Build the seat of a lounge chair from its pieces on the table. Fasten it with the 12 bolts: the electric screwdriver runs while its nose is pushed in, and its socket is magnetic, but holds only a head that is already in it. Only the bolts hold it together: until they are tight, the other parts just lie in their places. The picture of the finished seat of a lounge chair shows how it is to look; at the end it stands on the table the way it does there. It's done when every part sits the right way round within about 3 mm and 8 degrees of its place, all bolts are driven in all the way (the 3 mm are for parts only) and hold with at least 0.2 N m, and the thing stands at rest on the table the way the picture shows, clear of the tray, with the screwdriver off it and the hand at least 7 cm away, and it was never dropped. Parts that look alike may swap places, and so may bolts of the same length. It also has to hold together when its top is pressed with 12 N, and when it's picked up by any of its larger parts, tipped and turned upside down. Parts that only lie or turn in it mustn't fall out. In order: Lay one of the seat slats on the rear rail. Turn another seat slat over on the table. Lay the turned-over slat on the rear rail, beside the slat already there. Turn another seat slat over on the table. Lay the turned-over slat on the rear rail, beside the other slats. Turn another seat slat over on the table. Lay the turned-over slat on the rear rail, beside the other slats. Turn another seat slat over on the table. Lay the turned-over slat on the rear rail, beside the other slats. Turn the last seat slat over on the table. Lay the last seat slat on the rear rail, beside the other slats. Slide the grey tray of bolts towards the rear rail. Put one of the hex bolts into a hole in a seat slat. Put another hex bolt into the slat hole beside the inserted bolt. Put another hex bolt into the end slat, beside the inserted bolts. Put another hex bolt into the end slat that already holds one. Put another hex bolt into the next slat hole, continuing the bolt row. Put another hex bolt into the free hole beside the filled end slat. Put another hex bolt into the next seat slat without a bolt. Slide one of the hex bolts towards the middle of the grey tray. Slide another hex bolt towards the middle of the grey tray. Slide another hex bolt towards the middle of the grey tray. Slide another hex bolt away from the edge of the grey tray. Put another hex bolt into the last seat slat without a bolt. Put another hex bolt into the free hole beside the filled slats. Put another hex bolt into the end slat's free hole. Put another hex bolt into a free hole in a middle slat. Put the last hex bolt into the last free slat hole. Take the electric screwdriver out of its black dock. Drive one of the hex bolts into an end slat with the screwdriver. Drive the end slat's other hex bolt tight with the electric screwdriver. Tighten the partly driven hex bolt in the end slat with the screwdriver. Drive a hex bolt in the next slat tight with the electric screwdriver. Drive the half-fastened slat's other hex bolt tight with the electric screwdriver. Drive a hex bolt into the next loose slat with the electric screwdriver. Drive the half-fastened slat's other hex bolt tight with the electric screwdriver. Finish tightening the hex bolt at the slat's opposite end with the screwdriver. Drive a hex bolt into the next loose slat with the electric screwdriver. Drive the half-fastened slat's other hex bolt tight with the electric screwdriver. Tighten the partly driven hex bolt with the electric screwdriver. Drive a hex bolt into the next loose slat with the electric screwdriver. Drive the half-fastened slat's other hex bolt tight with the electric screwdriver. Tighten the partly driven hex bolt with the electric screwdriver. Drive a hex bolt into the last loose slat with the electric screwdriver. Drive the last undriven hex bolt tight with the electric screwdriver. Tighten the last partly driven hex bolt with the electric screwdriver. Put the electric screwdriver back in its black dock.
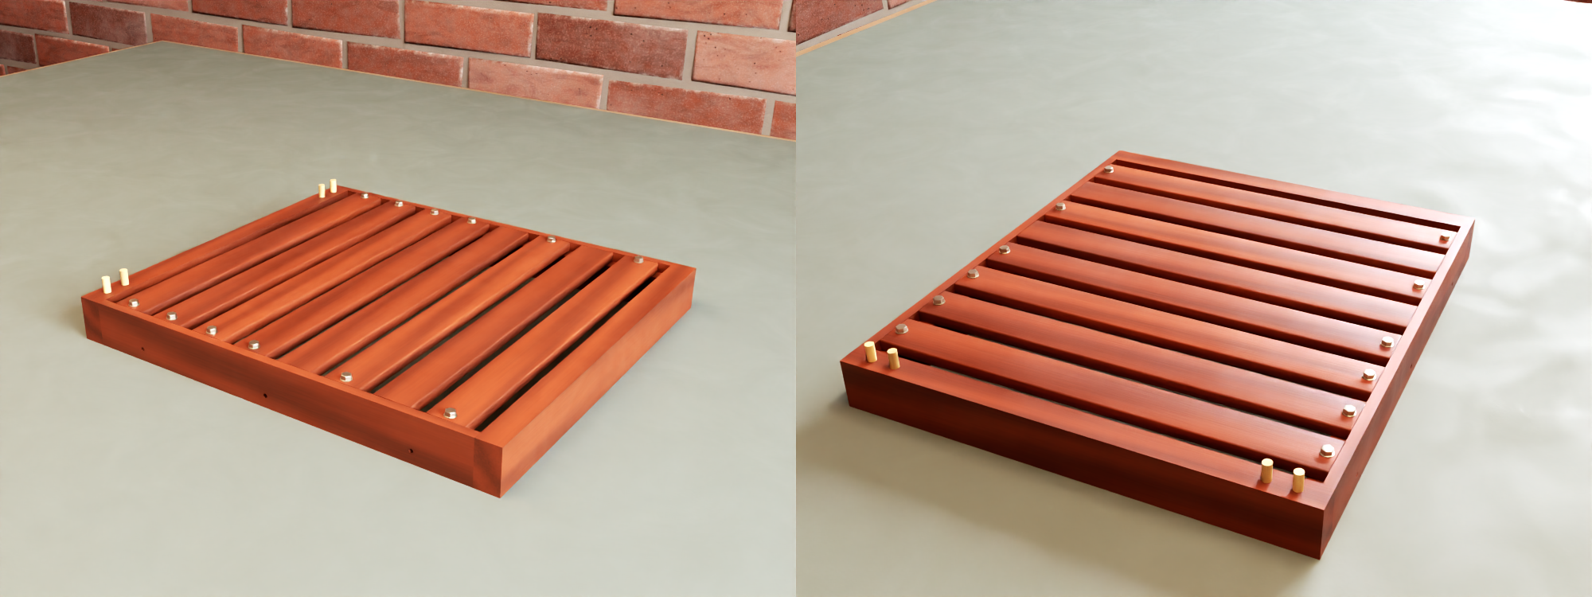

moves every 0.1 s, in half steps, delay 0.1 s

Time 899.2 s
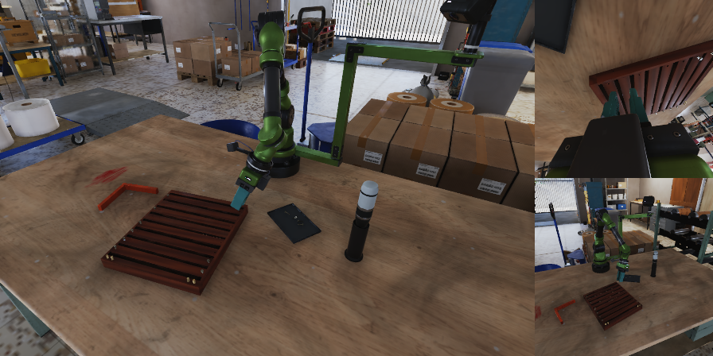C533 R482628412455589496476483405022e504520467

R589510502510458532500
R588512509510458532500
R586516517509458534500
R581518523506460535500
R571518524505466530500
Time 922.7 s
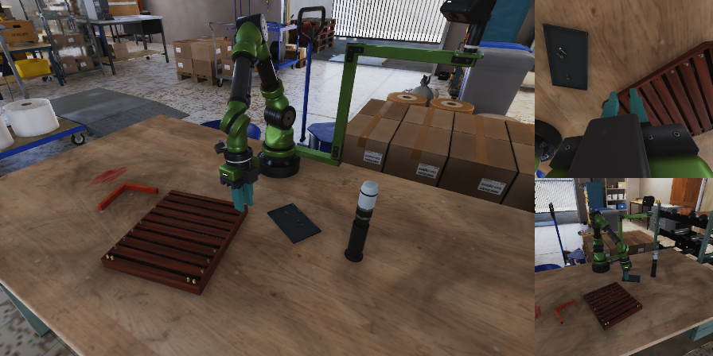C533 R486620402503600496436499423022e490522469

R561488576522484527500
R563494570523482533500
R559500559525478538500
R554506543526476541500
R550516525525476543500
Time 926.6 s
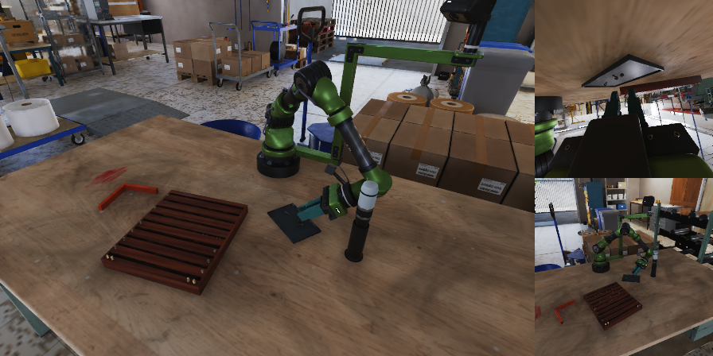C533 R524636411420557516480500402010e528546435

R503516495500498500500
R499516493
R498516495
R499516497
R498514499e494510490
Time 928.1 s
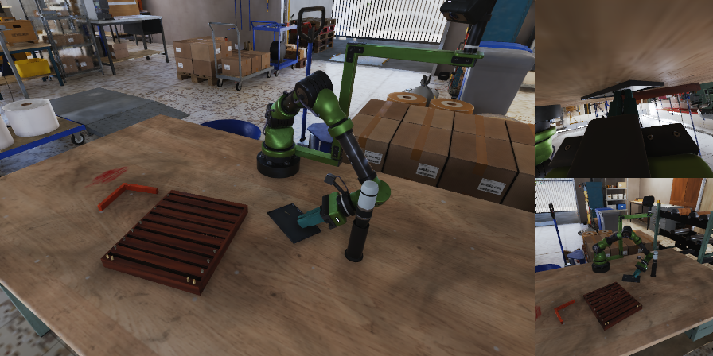C533 R525642409419557515482500402006e529551431

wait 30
R498500499
R498496499
R499486502
R499474502499502497500
R494464506
R484456517499504493500
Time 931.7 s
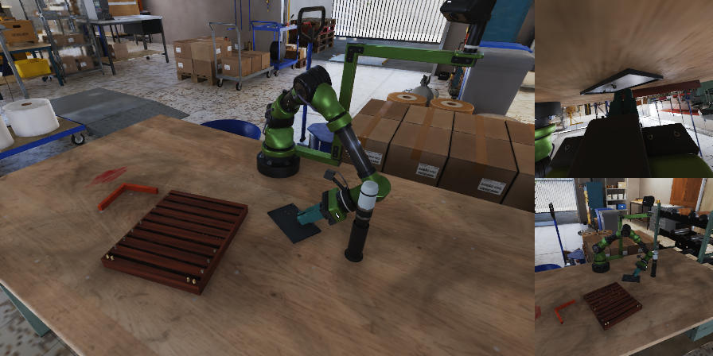C533 R524638410420558515481500402006e528549433

R473450529497508485500
R460444545494514477500
R454442557493516471500
R453446566491518466500
R453452566489522462500
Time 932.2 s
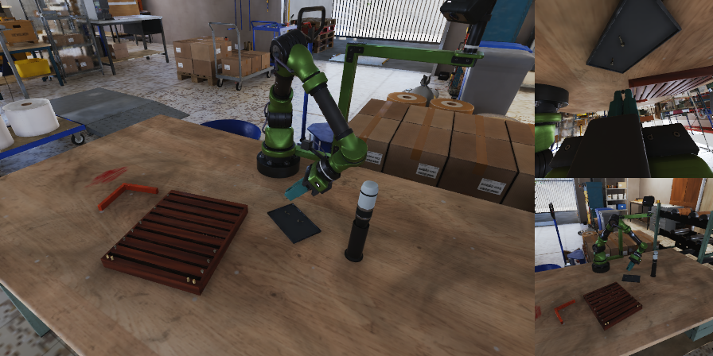C533 R514624421436574519472500404006e514530448

R453460559486526458500
R452470547481526456500
R453482529477526454500
R452496506474528455500
R449510482472528455500
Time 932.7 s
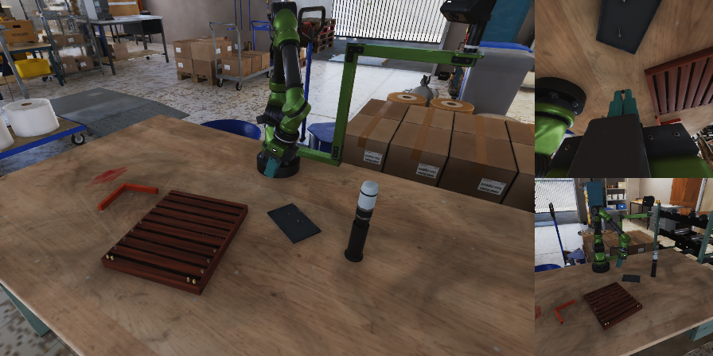C533 R501616434477596514449500414006e511515487

R444524465471526457500
R437534457471526462500
R436540454471522469500
R443544458475518475500
R454540467480514482500
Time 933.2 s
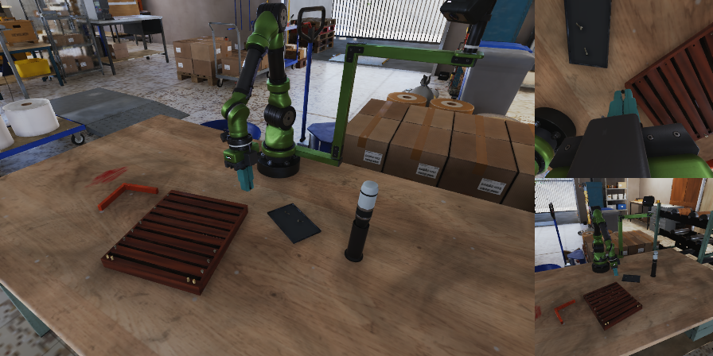C533 R484624423513598488430500428006e504515484

R471530478488510489500
R485520485494506494500
hold
hold
hold
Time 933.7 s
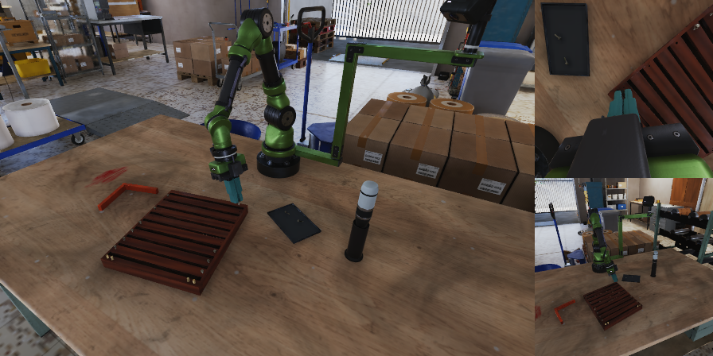C533 R478630419519596479426500433006e493519478

hold
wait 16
R501504498
R502510496
R502518496499500497500
R503524499
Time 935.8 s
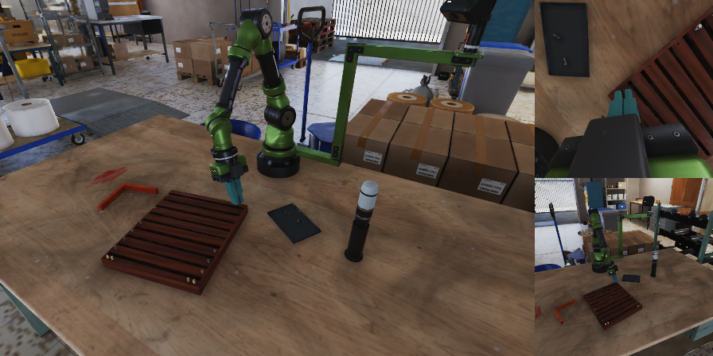C533 R479631418519596479426500433006e492519478

R502524501500500500500
R501516503
R499508502
R497504501
hold
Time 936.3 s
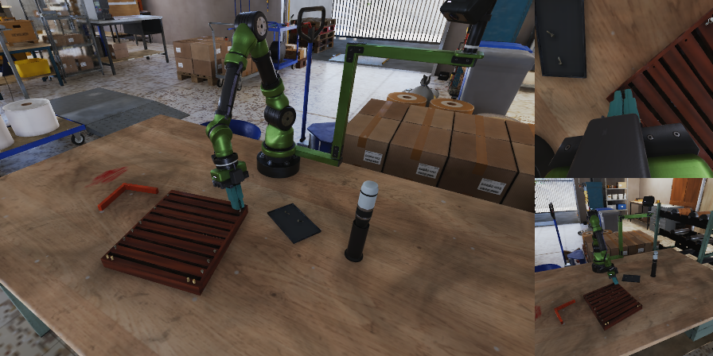C533 R479636419520596479426501433006e489521475

hold
hold
R500502500
hold
R499502502
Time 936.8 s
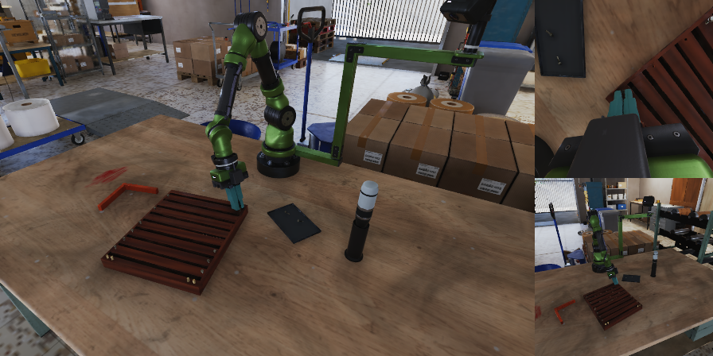C533 R479636419520596479426500433006e488521475

R499502502
hold
R500502500
hold
R500502500
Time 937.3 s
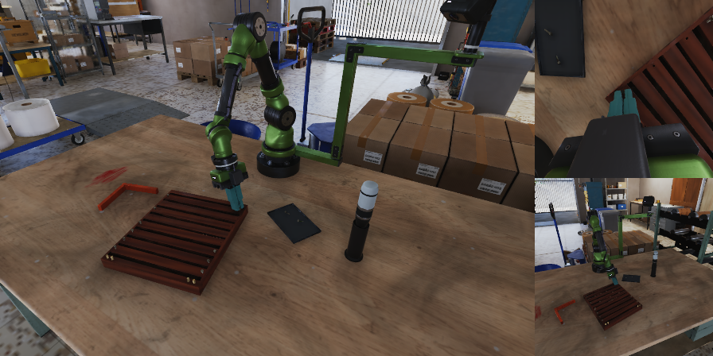C533 R479637419520596479426501433006e488521475

hold
hold
hold
hold
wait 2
R500500500500500500515
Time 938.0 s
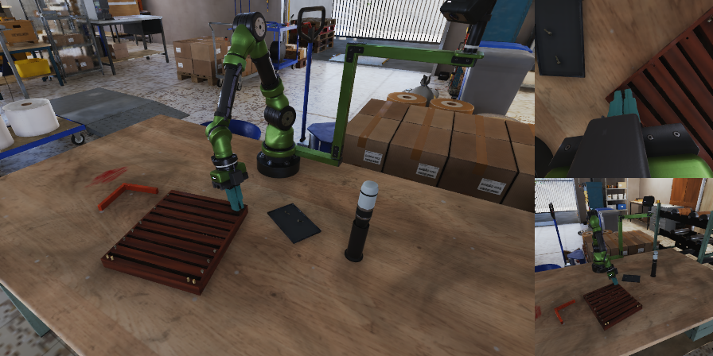C533 R479637419520596479426501433006e488521475

R500500500500500500505
hold
hold
hold
hold
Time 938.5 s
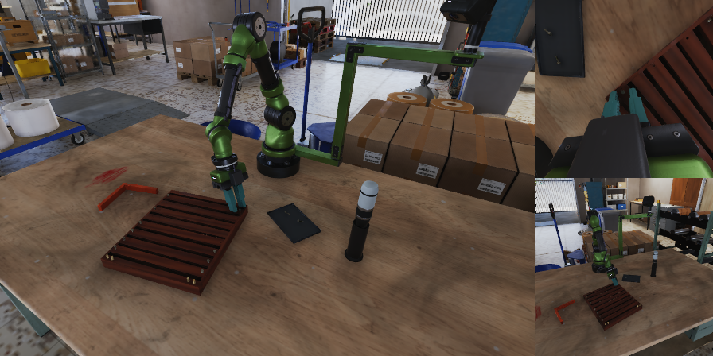C533 R479637419520596479426501433017e488521475

hold
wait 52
R500496500
R500490500
R501484498
R504476497501502498511
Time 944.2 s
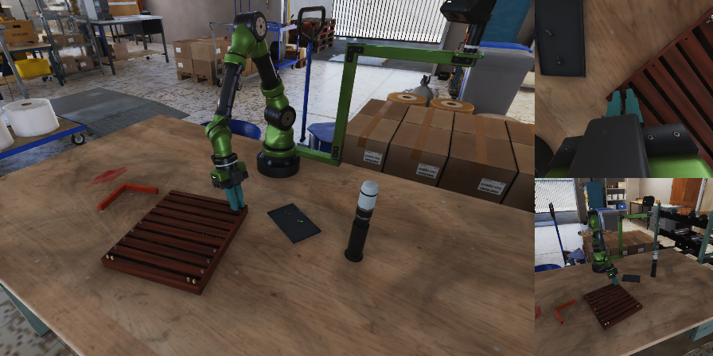C533 R479636419520596479426501433011e489521475

R506470497501510494500
R512470495504520488500
R521476491508530481500
R529482488510540476500
R534488487512546473500
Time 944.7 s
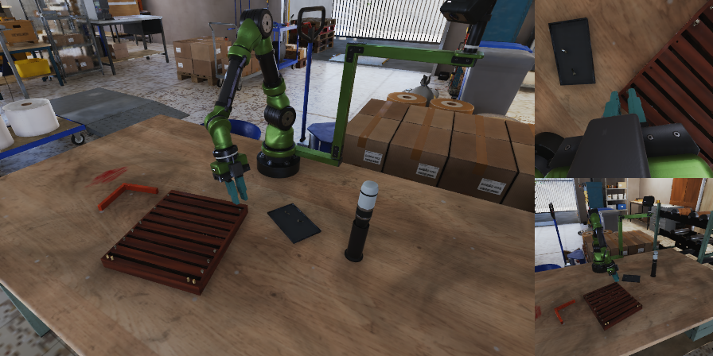C533 R482629418525594478417509445022e493519478

R537490486515546472500
R538494489518546471500
R537496490520546470500
R537496490522544471500
R537496490524542472500
